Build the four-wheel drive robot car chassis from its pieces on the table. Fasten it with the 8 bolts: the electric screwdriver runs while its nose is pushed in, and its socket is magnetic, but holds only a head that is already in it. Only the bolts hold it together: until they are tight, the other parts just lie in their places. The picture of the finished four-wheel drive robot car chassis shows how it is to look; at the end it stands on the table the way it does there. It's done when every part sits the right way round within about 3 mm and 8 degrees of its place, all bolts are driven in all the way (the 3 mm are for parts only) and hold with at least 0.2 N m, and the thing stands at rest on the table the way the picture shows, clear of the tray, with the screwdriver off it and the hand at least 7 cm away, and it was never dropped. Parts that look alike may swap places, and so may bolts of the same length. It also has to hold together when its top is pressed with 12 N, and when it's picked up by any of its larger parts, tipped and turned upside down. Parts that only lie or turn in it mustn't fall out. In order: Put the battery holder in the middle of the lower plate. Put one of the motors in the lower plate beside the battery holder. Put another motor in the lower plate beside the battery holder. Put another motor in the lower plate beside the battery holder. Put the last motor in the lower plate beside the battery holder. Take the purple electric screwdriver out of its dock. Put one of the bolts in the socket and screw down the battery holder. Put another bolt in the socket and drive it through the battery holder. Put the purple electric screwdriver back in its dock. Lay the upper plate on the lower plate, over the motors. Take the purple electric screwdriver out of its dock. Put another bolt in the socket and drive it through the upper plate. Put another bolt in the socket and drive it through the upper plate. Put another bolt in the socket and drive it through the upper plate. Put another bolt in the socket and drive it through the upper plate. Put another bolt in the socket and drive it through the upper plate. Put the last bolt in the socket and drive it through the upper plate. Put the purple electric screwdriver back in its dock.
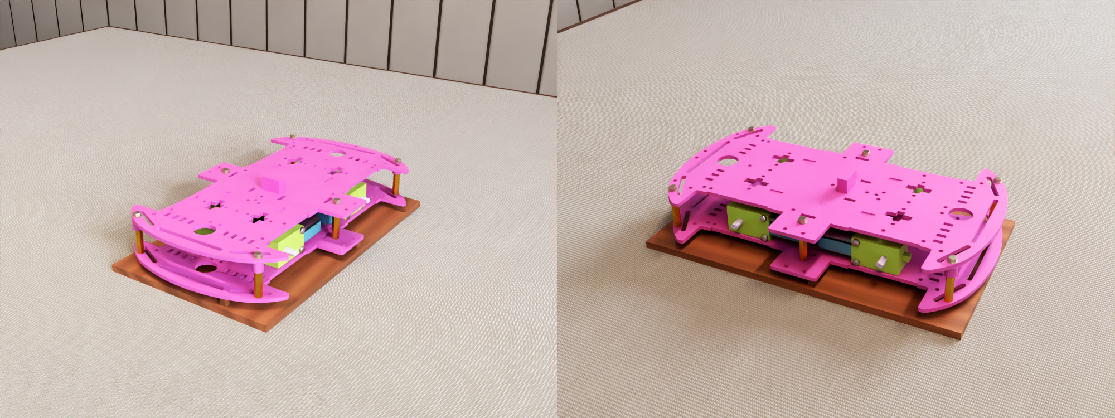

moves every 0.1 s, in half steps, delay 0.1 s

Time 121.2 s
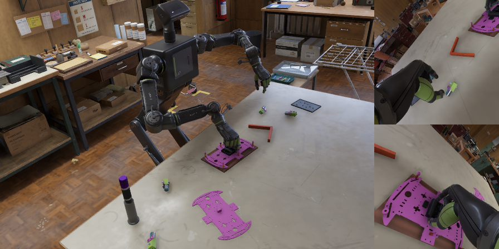C531 R537740586499600498567499426033t515512624i514577626m506545563r490543556l478542551e445693586 L592709682499600500450500587022t515479625i515428626m506457574r490460566l479461559e574659779

hold
hold
hold
hold
hold
hold
hold
hold
hold
hold
hold
hold
hold
hold
hold
Rt501518497
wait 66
Rt501514499i502487498
Rt500505500i500495500
Rt500499500i500501500
Rt500497500i500503500
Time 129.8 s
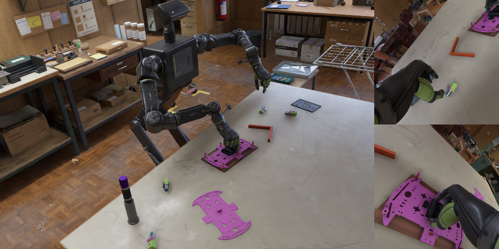C531 R537740586499600498567499426034t514512624i515576626m506545563r490543556l478542551e445693586 L592709682499600500450500587022t515479625i515428626m506457574r490460566l479461559e574659779

Rt500495500i500505500
Rt501489500i501514500m500499505r500498503l501498502
Rt501489500i501516499m500498507r500498506l501497503
Rt501496500i501515499m500499509r500499504l501498506
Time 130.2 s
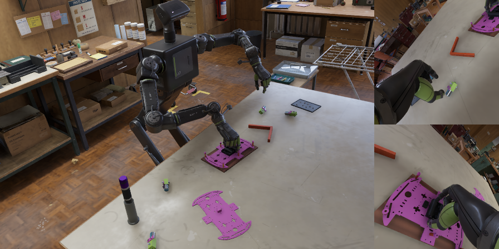C531 R537740586499600498567499426042t514506624i514581626m506544564r490543556l478541551e445693586 L592709682499600500450500587022t515479625i515428626m506457574r490460566l479461559e574659779

Rt500502500m500500506r500499503l500499503
R497498502t500510501i500491501m500501504r500499505l500500505
R495496503t501523500i501475500m500500499r500500502l500500501
R495490503t502534497i502463497m500500497r500501498l500501499
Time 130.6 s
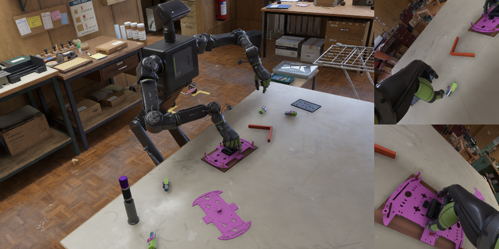C531 R537740586499600498567499426051t515503624i515594625m506543573r490540562l479539556e445693586 L592709682499600500450500587022t515479625i515428626m506457574r490460566l479461559e574659779

R496480500t502530495i502471495r500500497l501501497
R497460499t500488499i499511499m500500503r500499503l500500503
R498442497500498500500t500489499i499510499l500499504
R497432492501492502500t500486499i500513499
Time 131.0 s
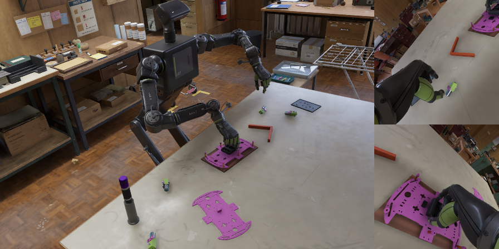C531 R537735586499600498567499426032t515514625i515579626m506543570r490540562l479540556e445692586 L592710682499600500450500587022t515479625i515428626m506457574r490460566l479461559e574659779

R491432489502486503500t500496500i500504500
R462456474502480503500t500502500i500498500
R433482458502474503500t500507500i500493500e417460477
R418498450502472503500t500509500i500490500m500500499r500500499l500500499
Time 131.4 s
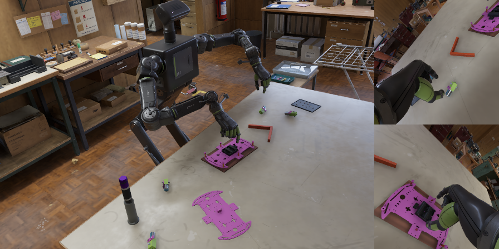C531 R535723584498600499573501431049t515503624i515590625m506543574r490540566l479539560e442685582 L592710682499600500450500587022t515479625i515428626m506457574r490460566l479461559e574659779

R417502451503474505500t501519499i502481499m500500497r500500497l501500497
R417502448503474505500t502529496i503472496
R419502443502474503500t501526495i502476495m500500497r500500497l501501497
R416504442502474503500t499491501i498511501m500500503r500500502l500500502
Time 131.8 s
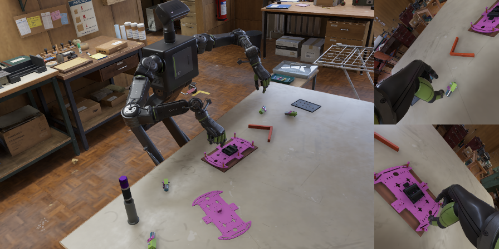C531 R518723574494600499585505448026t516518624i516574625m506544572r490540564l479539558e420676580 L592709682500600500450500587022t515479625i515428626m506457574r490460566l479461559e574659779

R418504446502474503500t498483503i497518503m500500502r500500502l500500502
R415504448502474506500i498518503
R413502449502474506500t500496501i500503501m500500501r500500502l500500501
R416500449502474503500
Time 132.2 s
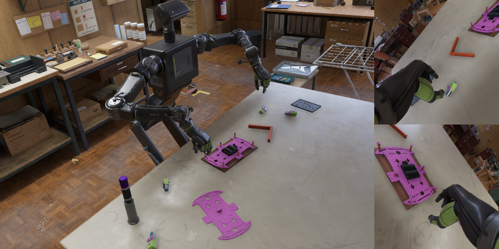C531 R499724561491600499594508466025t515519624i515576625m506543573r490540565l479539559e404666582 L592709682499600500450500587022t515479625i515428626m506457574r490460566l479461559e574659779

R419500447502474503500t500503500i500496500
R420502449502472506500i500497500
R420502449502472506500t500503500i500499500
R418502450503474505500t501508499i501494499m500500499r500500499
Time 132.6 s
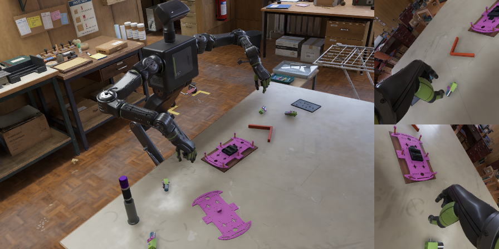C531 R481725550488599499598512484026t515519625i515575625m506543574r490540566l479539559e396660585 L592709682500600500450500587022t515479625i515428626m506457574r490460566l479461559e574659779

R421504451502474503500t501516497i501486497m500500497r500500497l500500498
R433514458500478504500t502525493i503476493l500500497
R449524468500484504500t502524492i503478493m500500497r500500497
R467536481501490502500t499489503i498510503m500500502r500500502l500500502
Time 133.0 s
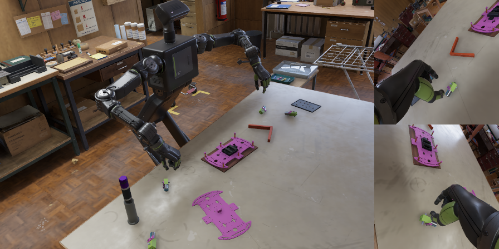C531 R462727537485599497599515505003t516534622i517561623m506543572r490540564l479539558e395658586 L592709682500600500450500587022t515479625i515428626m506457574r490460566l479461559e574659779

R481544493t498481505i497517505r500500502l500500502
R492536498498500501500
R497522499m500500502r500501501l500500501
R498508501
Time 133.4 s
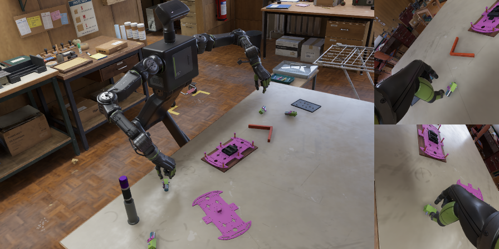C531 R457735534484599497598516510016t515525624i515569625m506543573r490540565l479539559e396662585 L592709682500600500450500587022t515479625i515428626m506457574r490460566l479461559e574659779

Rr500500501
hold
hold
hold
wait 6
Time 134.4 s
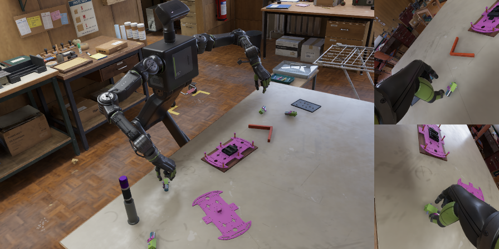C531 R456737534484599497598516510019t515523624i515570625m506543575r490540566l479539559e397662585 L592709682500600500450500587022t515479625i515428626m506457574r490460566l479461559e574659779

hold
R499498503
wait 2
R498502501
R494508502
R492514503499500498500
R494516502
R496512500
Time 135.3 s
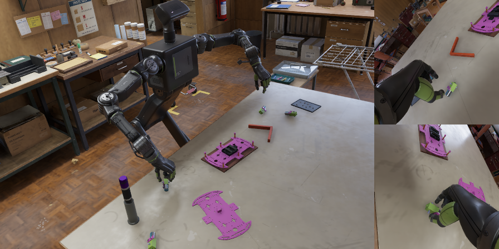C531 R456738534484599497598516509019t515523624i515570625m506543575r490540566l479539559e396663586 L592709682500600500450500587022t515479625i515428626m506457574r490460566l479461559e574659779

hold
hold
Rt500505500i500496500
hold
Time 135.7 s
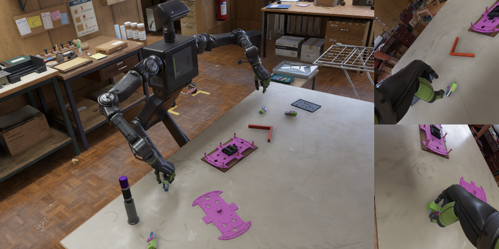C531 R455741534485599497598516509019t515523624i515570625m506543575r490540566l479539559e397663586 L592709682500600500450500587022t515479625i515428626m506457574r490460566l479461559e574659779

Rt500505500i500496500
Rt500505500i500496500
Rt500504500i500496500
Rt500504500i500496500
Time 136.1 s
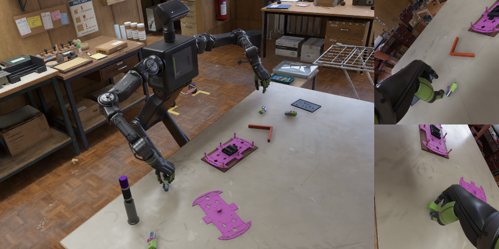C531 R455741534485599496598516509011t515529624i515566625m506543575r490540566l479539559e397663586 L592709682500600500450500587022t515479625i515428626m506457574r490460566l479461559e574659779

Rt500504500i500499500
Rt500504500
Rt500504500i500501500
R498492501t500505500
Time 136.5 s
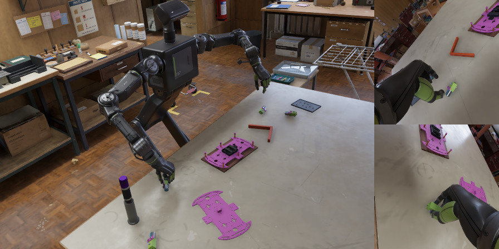C531 R455741534485599496598516509006t515533625i515565626m506543575r490540566l479539559e397663586 L592709682500600500450500587022t515479625i515428626m506457574r490460566l479461559e574659779

R499484503t500502499i500496499
R501476502t501506498i501490498m500500498r500500498l500500499
R502472499t501510496i502485496m500500497r500500497l500500497
R501472502t502512496m500500497l501500497
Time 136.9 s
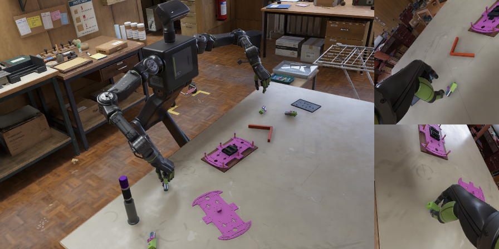C531 R455738534485599496598516509004t515534624i515564625m507543574r490540565l479539559e396662586 L592709682500600500450500587022t515479625i515428626m506457574r490460566l479461559e574659779

R500478504t501513496m500500497r500500497
R499486503m500500497r500500497l501501497
Rm500500497
Rm500500497r500500497
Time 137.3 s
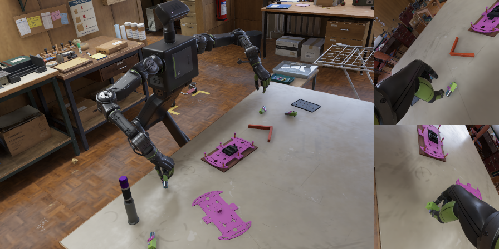C531 R455734534485599496598516509004t515535624i515563625m507543570r490540562l480539555e395660586 L592709682500600500450500587022t515479625i515428626m506457574r490460566l479461559e574659779

R499498503m500500497r500500497l500500498
Rm500500497l500500498
Rt502513496m500500497r500501497
Rm500500497l500501499
Rl500501499
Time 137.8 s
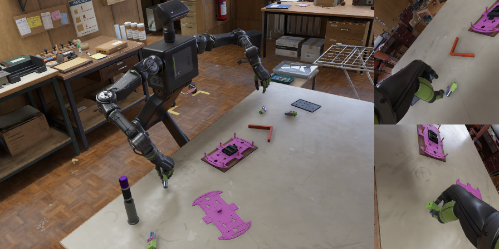C531 R455734534485599497598516509004t515535624i515563625m507544565r491540558l479540552e395660586 L592709682500600500450500587022t515479625i515428626m506457574r490460566l479461559e574659779

Rm500501498r499501499
Rl500501499
Rr499501499
Rr500501499l499501499
Rr500502499
hold
hold
hold
Ri502487496l501500500
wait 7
Rt501513496
hold
hold
hold
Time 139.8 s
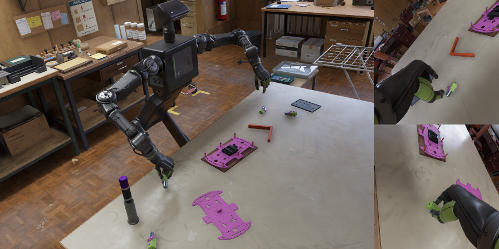C531 R455734534485599497598516509004t515535624i515563625m507545563r490543556l478542551e395660586 L592709682500600500450500587022t515479625i515428626m506457574r490460566l479461559e574659779

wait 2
R499490503
R499480503500502500500
R498460501499508498500
R499442498499512498500
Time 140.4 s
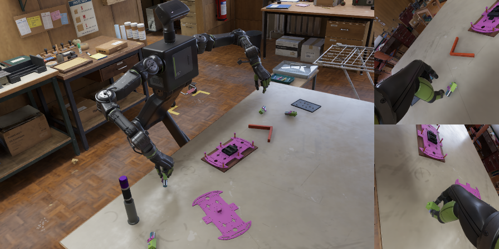C531 R455732534485599497598516508004t515535624i515563625m507545563r490543556l478542551e395660586 L592709682500600500450500587022t515479625i515428626m506457574r490460566l479461559e574659779

R510424505499516498500
R525416517500522496500
R548434531500524496500
R574462545500522496500
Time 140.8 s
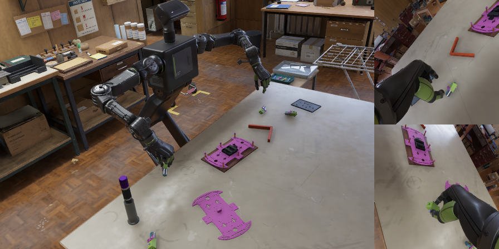C531 R459716536487599498599513493004t515535624i515563625m507545563r490543556l478542551e391653588 L592709682500600500450500587022t515479625i515428626m506457574r490460566l479461559e574659779

R585486552500522496500
R590494552498522497500
R590498552498520497500
R589498555500520496500e539530480
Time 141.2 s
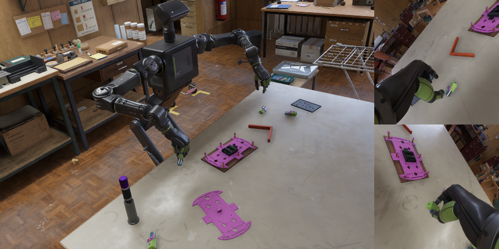C531 R476713545489599499597511479004t515535624i515563625m507545563r490543556l478542551e393655587 L592709682500600500450500587022t515479625i515428626m506457574r490460566l479461559e574659779

R592494555500520496500
R593490552500520496500
R593494552500520496500
R589496547498520497500
